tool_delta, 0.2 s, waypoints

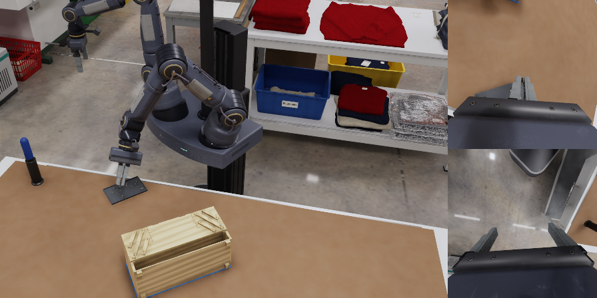R -593 875 1709, 0 100 0, 7 0 -100, 110. L -360 1085 1182, -20 80 -56, -91 -37 -20, 6. Base. Camera 1186, 1 62 79, 100 -2 0

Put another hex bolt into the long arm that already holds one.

R500500500500500499500 L522494490508500468494 B500500500
